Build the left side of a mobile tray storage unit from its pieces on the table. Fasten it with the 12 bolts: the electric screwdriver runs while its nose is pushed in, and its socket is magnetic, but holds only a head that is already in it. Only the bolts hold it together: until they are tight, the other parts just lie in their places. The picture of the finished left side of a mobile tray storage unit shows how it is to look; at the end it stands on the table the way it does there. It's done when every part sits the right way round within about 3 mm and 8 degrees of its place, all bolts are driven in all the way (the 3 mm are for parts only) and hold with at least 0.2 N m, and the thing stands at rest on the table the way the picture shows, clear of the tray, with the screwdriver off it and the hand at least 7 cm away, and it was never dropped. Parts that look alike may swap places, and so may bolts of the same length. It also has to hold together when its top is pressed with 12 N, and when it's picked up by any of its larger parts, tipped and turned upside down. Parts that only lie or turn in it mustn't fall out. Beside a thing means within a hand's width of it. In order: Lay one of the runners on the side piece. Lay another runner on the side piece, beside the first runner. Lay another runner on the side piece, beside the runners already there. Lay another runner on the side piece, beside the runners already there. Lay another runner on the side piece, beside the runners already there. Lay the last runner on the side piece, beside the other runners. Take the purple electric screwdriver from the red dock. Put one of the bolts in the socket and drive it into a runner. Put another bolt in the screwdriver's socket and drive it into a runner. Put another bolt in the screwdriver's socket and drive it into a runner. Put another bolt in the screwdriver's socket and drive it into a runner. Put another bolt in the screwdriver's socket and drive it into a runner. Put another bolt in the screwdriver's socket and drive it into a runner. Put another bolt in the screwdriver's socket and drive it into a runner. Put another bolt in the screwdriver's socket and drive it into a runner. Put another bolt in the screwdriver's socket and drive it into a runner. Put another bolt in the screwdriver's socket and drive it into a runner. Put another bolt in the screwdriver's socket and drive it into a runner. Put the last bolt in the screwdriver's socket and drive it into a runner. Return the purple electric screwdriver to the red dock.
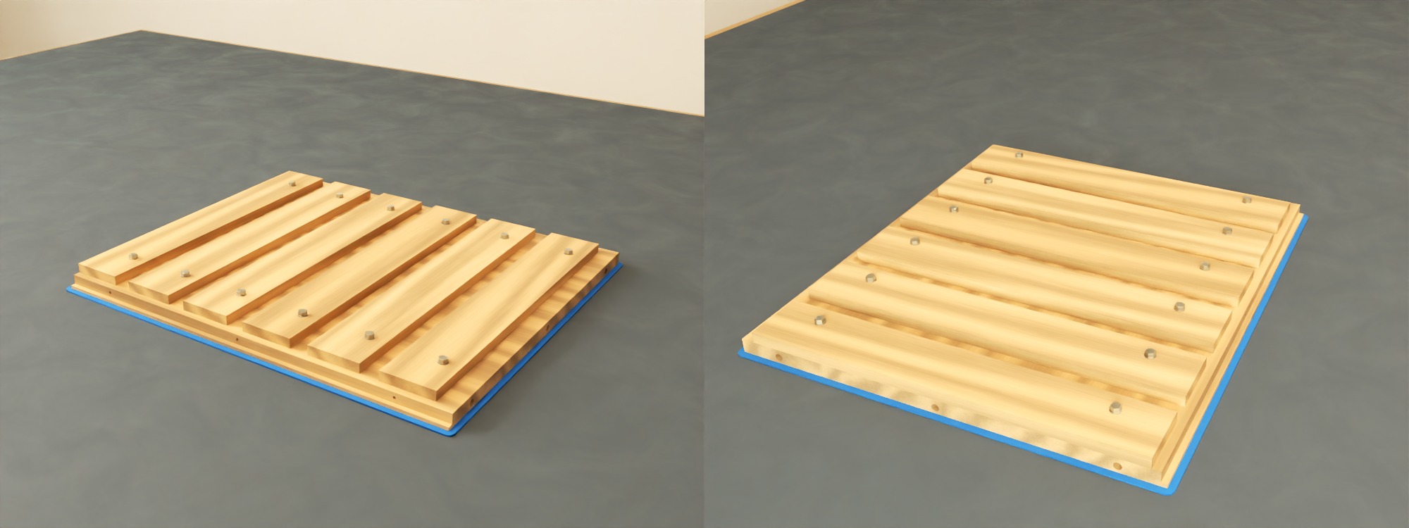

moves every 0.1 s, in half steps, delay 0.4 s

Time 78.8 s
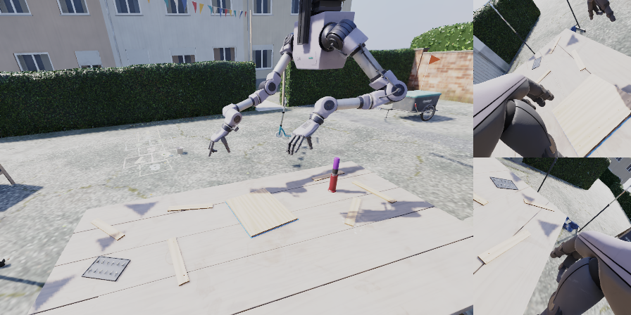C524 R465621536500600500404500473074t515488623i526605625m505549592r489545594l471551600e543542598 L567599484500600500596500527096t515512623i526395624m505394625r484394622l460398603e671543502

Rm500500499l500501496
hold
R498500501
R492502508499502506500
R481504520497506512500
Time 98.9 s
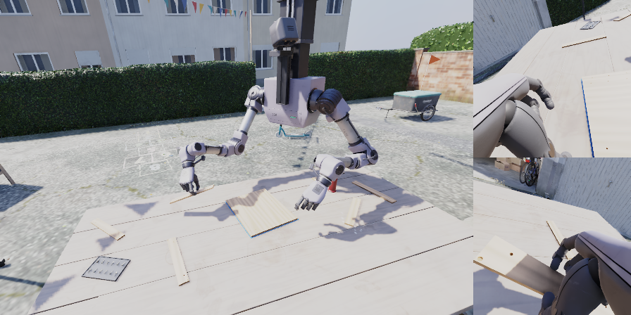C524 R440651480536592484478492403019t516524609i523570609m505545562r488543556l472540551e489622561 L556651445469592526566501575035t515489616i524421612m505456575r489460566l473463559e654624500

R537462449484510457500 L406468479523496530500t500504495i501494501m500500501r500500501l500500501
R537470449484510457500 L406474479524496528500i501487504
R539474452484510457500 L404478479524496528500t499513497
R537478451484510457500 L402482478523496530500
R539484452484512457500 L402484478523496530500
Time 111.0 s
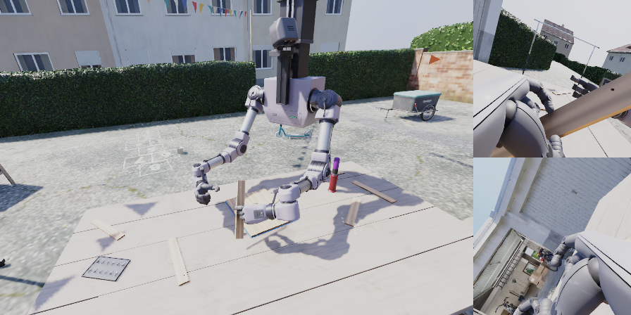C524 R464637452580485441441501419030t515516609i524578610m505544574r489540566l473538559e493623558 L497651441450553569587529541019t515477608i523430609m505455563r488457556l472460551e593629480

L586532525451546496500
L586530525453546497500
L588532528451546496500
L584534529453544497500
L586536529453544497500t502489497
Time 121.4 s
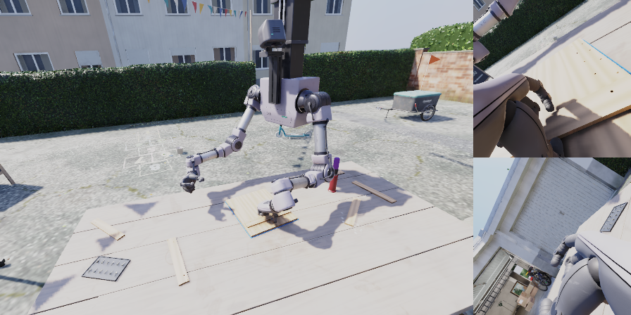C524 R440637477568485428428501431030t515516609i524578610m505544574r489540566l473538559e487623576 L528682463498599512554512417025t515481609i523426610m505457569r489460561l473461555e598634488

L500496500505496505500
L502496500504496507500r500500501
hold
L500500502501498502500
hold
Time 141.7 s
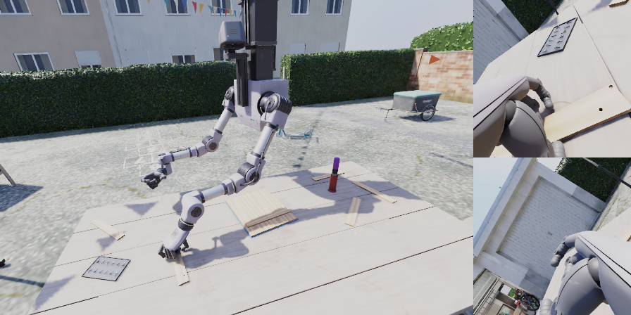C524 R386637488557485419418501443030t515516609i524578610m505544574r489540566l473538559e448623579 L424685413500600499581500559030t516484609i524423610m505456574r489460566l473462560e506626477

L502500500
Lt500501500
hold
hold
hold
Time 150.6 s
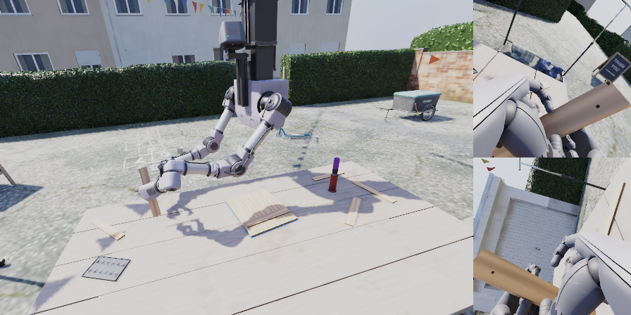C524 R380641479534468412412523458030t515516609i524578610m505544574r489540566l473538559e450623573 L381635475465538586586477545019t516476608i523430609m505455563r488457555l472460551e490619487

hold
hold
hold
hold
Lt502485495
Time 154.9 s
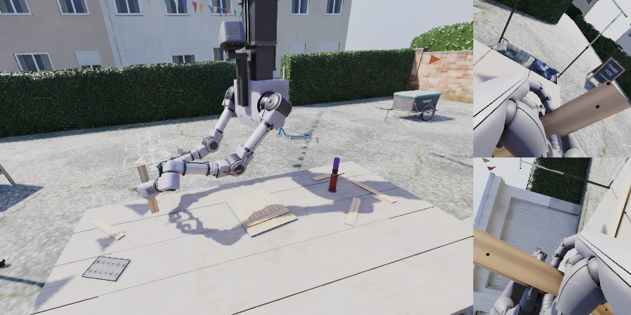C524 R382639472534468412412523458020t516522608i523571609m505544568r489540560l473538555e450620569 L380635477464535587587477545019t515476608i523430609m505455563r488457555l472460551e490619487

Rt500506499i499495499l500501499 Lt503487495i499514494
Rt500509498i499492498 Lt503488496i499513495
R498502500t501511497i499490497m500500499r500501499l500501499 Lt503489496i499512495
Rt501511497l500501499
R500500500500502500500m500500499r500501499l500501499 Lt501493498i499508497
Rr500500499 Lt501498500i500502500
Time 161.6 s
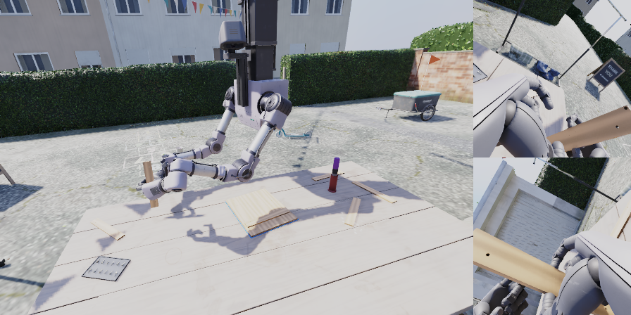C524 R384638486545496411411504455019t515523608i523570609m505545562r488543556l472540551e456628579 L392628464464535587587477545030t515485609i524423609m505456574r489460566l473462560e498622478

R512522594541482553500
R513526590541482551500
R513534592543480550500
R511540589542480545500
R511546591545480544500
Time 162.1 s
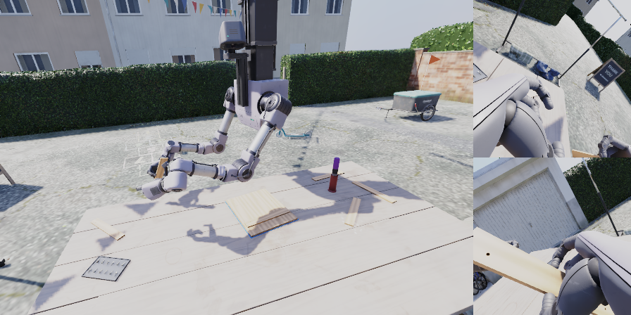C524 R386641509546544423420483442019t515523608i523570609m505545562r488543556l472540551e458632594 L392628464464535587587477545030t515485609i524423609m505456574r489460566l473462560e498622478

R511550589545482544500
R512556587545482542500
R513562583544482538500
R513560575541484533500
R511558566537486527500
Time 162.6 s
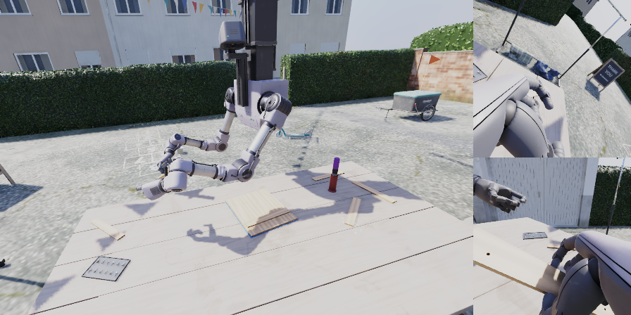C524 R389652534528585455439480423019t515523608i523570609m505545562r488543556l472540551e463634606 L391628464464535587587477545030t515485609i524423609m505456574r489460566l473462560e498622478

R509550549528490519500
R506538532519494513500
R504524515510496509500
hold
R500502502502500500500
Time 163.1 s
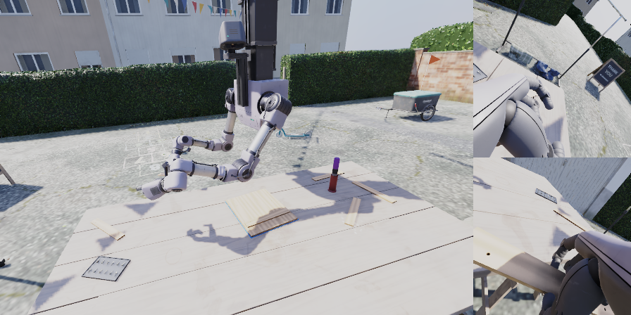C524 R392668555504600492455494411019t515523608i523570609m505545562r488543556l472540551e473636611 L392628464464535587587477545030t515485609i524423609m505456574r489460566l473462560e498622478

hold
hold
hold
B493503508
B480509522
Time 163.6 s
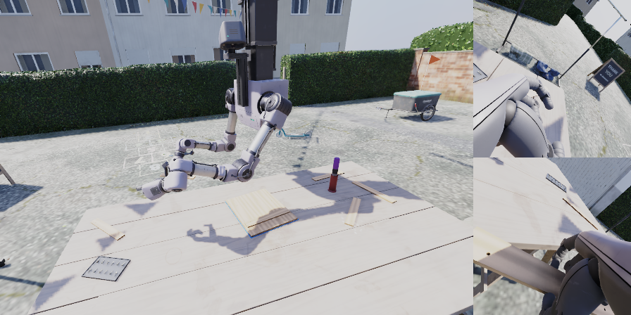C524 R392672559500600498457498410019t515523608i523570609m505545562r488543556l472540551e475637610 L391628464464535587587477545030t515485609i524423609m505456574r489460566l473462560e498622478

B465515538
R515506497 B454519550
B448520555
B450520554
B457517546
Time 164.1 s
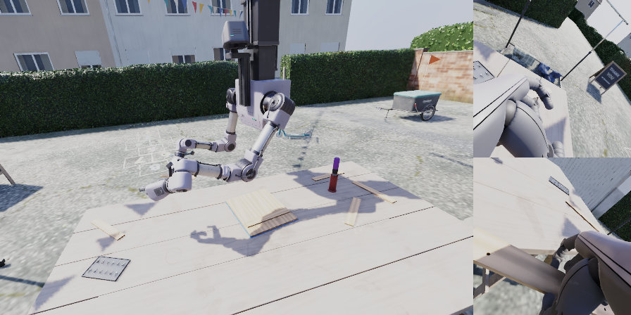C524 R399672552500600499462498408019t515523608i523570609m505545562r488543556l472540551e480637608 L404627458460535585584478549030t515485609i524423609m505456574r489460566l473462560e510622477

B471512532
B486506516
B491506512
B485512521
B471522537
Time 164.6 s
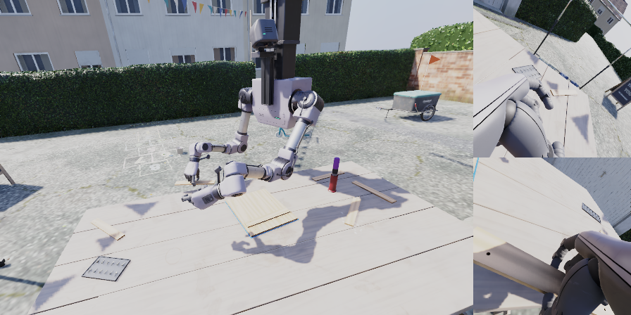C524 R430673533500600499479499402019t515523608i523570609m505545562r488543556l472540551e496637602 L451628441445535576574477564030t515485609i524423609m505456574r489460566l473462560e549622479

B460529550
B454533557
B456531555
Ri499490497 B463527546
B474519533
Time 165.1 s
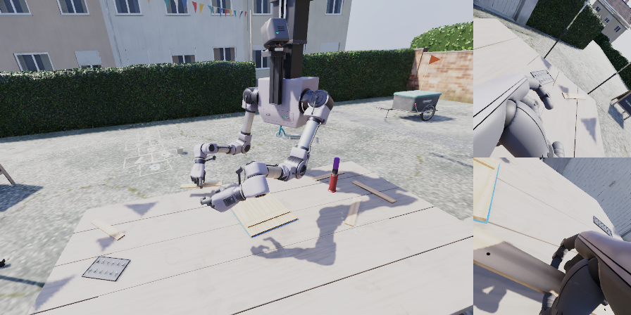C524 R449672520501600499491499400019t515523608i523570609m505545562r488543556l472540551e506637597 L481628431437535569566477572030t515485609i524423609m505456574r489460566l473462560e571622480

B488509516
Ri499490496 B492508512
B487516520
B477528537
B468537550
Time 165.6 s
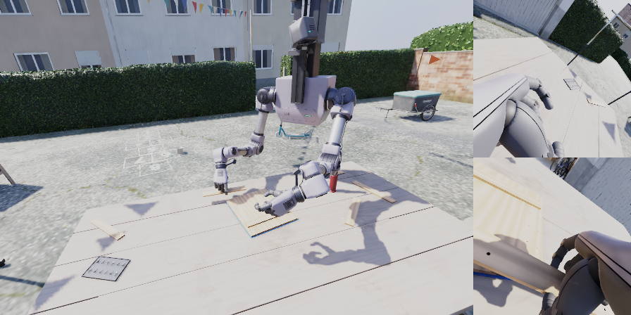C524 R474672508500600499503499400019t515524608i523570610m505545562r488543556l472540551e523637592 L516628424428535561556477580030t515485609i524423609m505456574r489460566l473462560e603622485

B464541556
B464540554
B470534545
B479525532
B491511515
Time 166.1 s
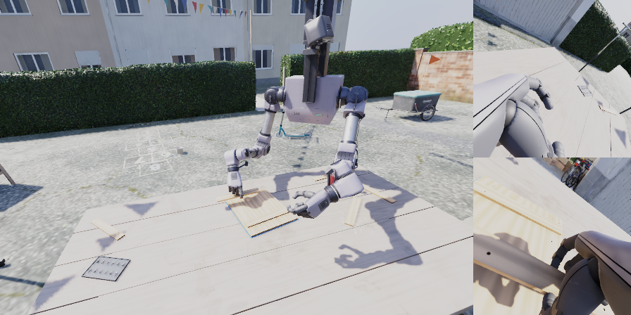C524 R501672495501600499516499401019t515524608i523570609m505545562r488543556l472540551e539637584 L555628417421535550545477586030t515485609i524423609m505456574r489460566l473462560e633622489

hold
hold
hold
hold
hold
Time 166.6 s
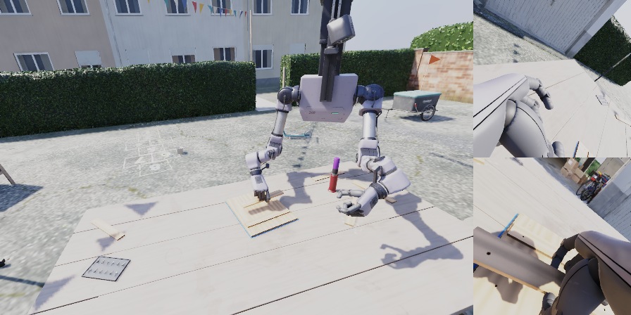C524 R523672488501600499526499403019t515524608i523570609m505545562r488543556l472540551e552637581 L584628416416535542536477590030t515485609i524423609m505456574r489460566l473462560e655622496

hold
hold
hold
hold
hold
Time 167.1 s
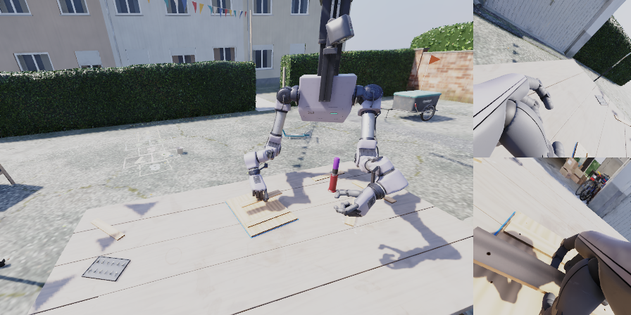C524 R521672488501600499526498403019t515524608i523570609m505545562r488543556l472540551e551637581 L582628416417535543537477590030t515485609i524423609m505456574r489460566l473462560e654622495

hold
hold
hold
hold
hold
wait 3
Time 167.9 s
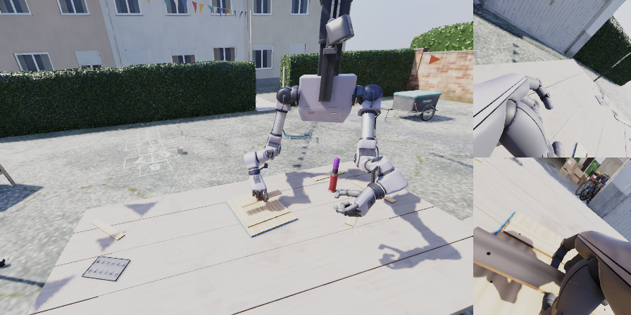C524 R522672488501600499526498403019t515524608i523570609m505545562r488543556l472540551e551637581 L583628416417535543537477590030t515485609i524423609m505456574r489460566l473462560e654622495

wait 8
R501502496t501511497
R501506486498500500500
R502512474496500501500
R503522462
R504528458496502501500
R502528459496502501500
R501524469496500501500
R500516484498500501500
R501510494
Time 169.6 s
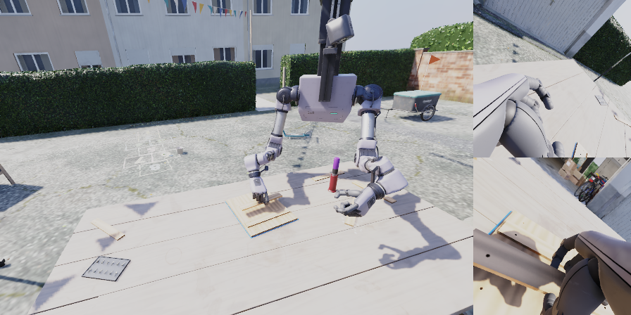C524 R522676481500600496525496403019t514524608i523570609m505545562r488543556l472540551e554637574 L583628416417535543537477590030t515485609i524423609m505456574r489460566l473462560e654622495

hold
hold
hold
hold
hold
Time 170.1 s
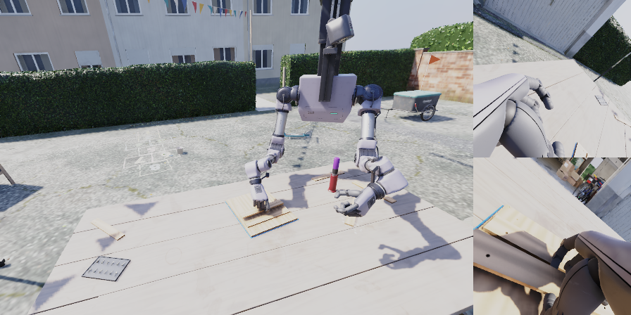C524 R522680476500600494525495403019t514524608i523570609m505545562r488543556l472540551e555637571 L583628416417535543537477590030t515485609i524423609m505456574r489460566l473462560e654622495

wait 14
R500502500
R500506500500502500500
R500510500500504500500
R500510500
R500506500
R500504500
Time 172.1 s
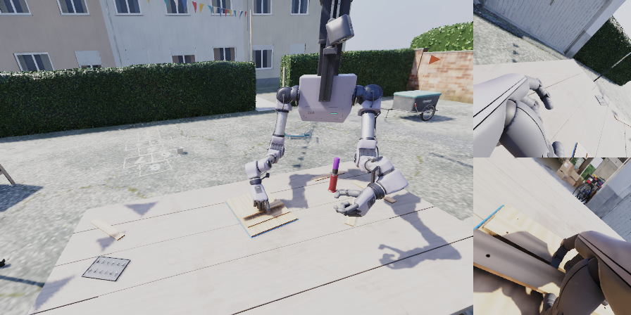C524 R522681476500600494524495403019t514524608i523570609m505545562r488543556l472540551e555637571 L583628416417535543537477590030t515485609i524423609m505456574r489460566l473462560e654622495

hold
R500502500
R500502500
hold
hold
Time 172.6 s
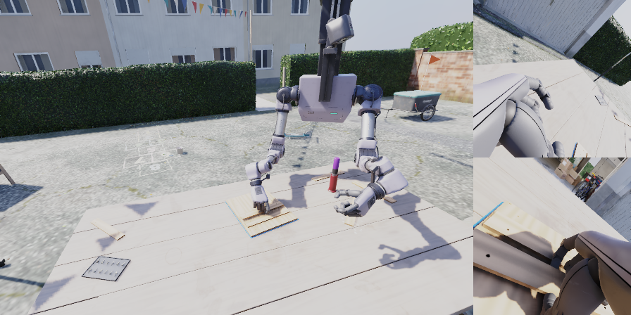C524 R522683476500600494523495403019t514524608i523570609m505545562r488543556l472540551e556637571 L583628416417535543537477590030t515485609i524423609m505456574r489460566l473462560e654622495

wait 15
Rt501508498i499492497
Rt501503499i500497499
Rt500499500i500501500
hold
Rt500497501
Rt500497500i500502500m500500502r500499502l500499501
Rt500496500i500503500m500499503l500499502
Rt500496500i500503500r500499502
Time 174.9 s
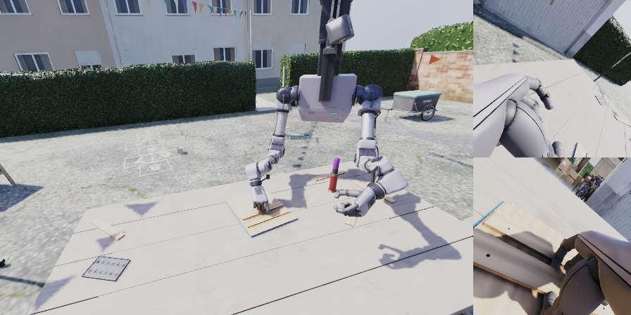C524 R522683476500600494524495403020t514523608i523571609m505545562r488543556l472540551e556637571 L583628416417535543537477590030t515485609i524423609m505456574r489460566l473462560e654622495

Rm500499502r500500502l500500502
Rm500500501l500500501
R500500500499500498500t501499501i500502501r500500501
R498498500495498495500
R496496499490498491500
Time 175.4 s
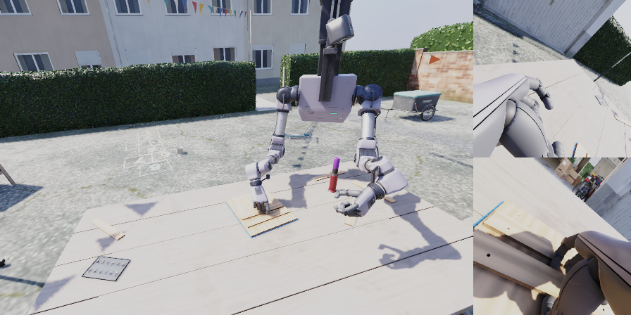C524 R522683476500600494524495403025t514519608i523573609m505544566r488542559l473539553e556637571 L583628416417535543537477590030t515485609i524423609m505456574r489460566l473462560e654622495

R496494499486496490500
R496492501486496490500i500499499
hold
Rm500500504r500499503l500499503
R502500499498500500500m500500506r500499505l500499504
Ri500500501m500500506r500499505l500499504
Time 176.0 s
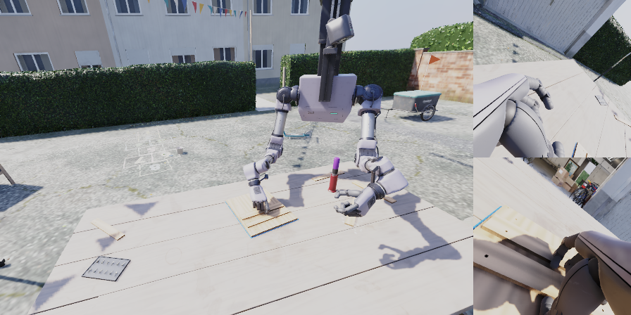C524 R522682476506599487525486404026t515518609i523575610m505544566r488542559l473539553e551636575 L583628416417535543537477590030t515485609i524423609m505456574r489460566l473462560e654622495

Rm500500504r500499504l500499503
hold
Rm500500502
Rm500500501l500500501
hold
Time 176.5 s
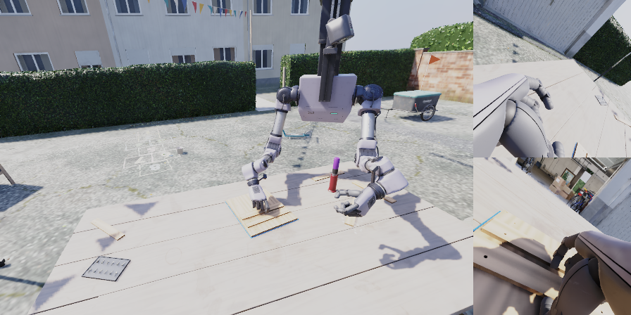C524 R522681476507598484525483405026t515518609i523574610m505544573r489540565l473538558e550636575 L583628416417535543537477590030t515485609i524423609m505456574r489460566l473462560e654622495

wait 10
R500498498
R503498497
hold
R501500496
hold
hold
R500502498
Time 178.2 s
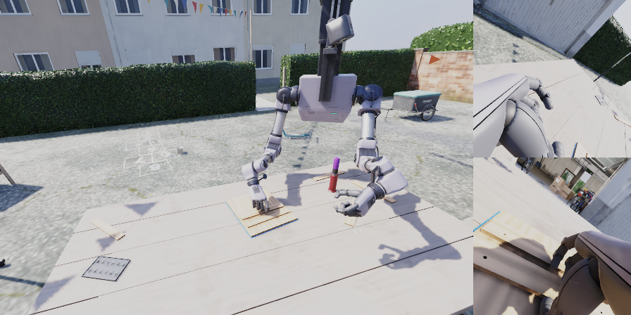C524 R522681475507598484525483405026t515518609i523574610m505544574r489540566l473537559e551636575 L583628416417535543537477590030t515485609i524423609m505456574r489460566l473462560e654622495

hold
R500500498
hold
R500498498
hold
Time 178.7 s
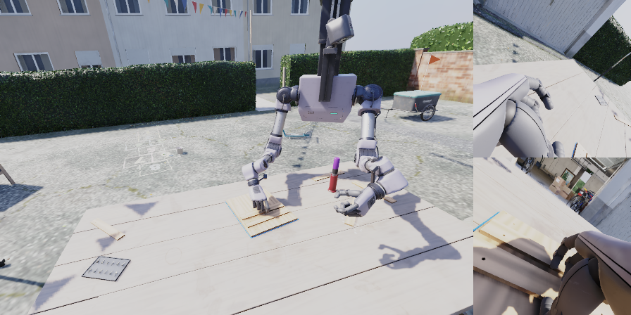C524 R522681475507598484525483405026t515518609i523574610m505544574r489540566l473537559e551636574 L583628416417535543537477590030t515485609i524423609m505456574r489460566l473462560e654622495

R501500496
hold
R501500496
hold
R502500499
Rt500499500i500502500
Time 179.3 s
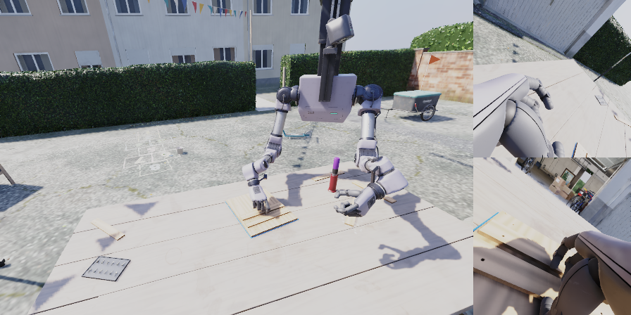C524 R522681474507598484525483405026t515518609i523574610m505544574r489540566l473537559e551636574 L583628416417535543537477590030t515485609i524423609m505456574r489460566l473462560e654622495

R500500500t500496501i500504501
R500500502t500496501
R497498503
R500494502t500499500
R500490502
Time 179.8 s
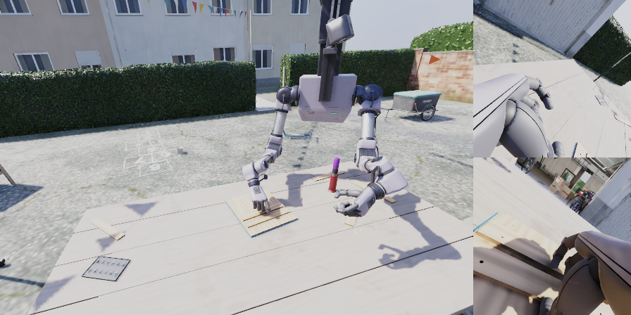C524 R523681474507598484525483405028t515517609i524576610m505544574r489540566l473537559e551636573 L583628416417535543537477590030t515485609i524423609m505456574r489460566l473462560e654622495

R502488500
R503488503
R503490503
R505490503
R505490503
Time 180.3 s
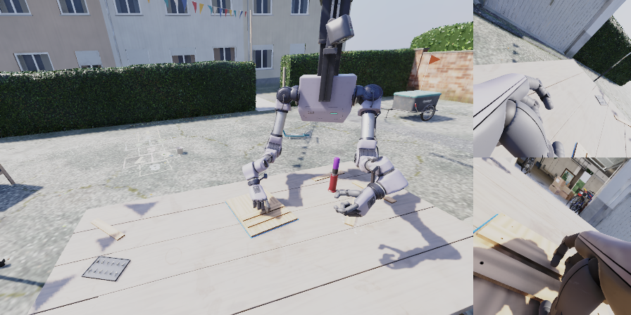C524 R523679474507598484525483405032t515514610i524578611m505544574r489540566l473537559e551636574 L583628416417535543537477590030t515485609i524423609m505456574r489460566l473462560e654622495

R505490503
R505490503
R505490503
R505490503
R505490503
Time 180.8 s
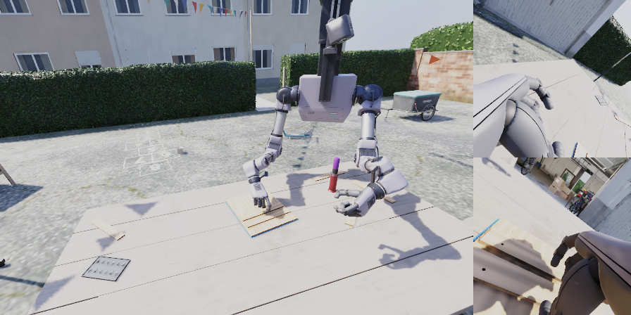C524 R524676475507598484525483405032t515514610i524578611m505544574r489540566l473537559e552637575 L583628416417535543537477590030t515485609i524423609m505456574r489460566l473462560e654622495

R505490503
R505490505
R505490505
R505490503
R508492502
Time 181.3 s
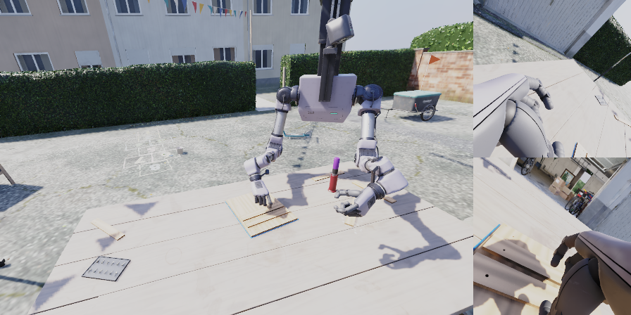C524 R525674476507598484525483405032t515514610i524578611m505544574r489540566l473537559e553637576 L583628416417535543537477590030t515485609i524423609m505456574r489460566l473462560e654622495

R508492502
R507492504
R507492506
R507492506
R507490504
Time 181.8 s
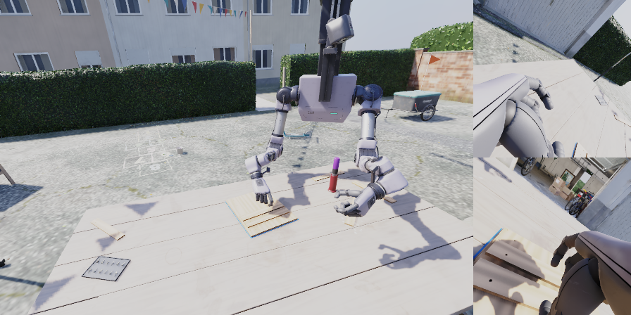C524 R527672477507598484525483405032t515514610i524578611m505544574r489540566l473537559e554637577 L583628416417535543537477590030t515485609i524423609m505456574r489460566l473462560e654622495

R505490503
R505492503
R505492503
hold
R502498500
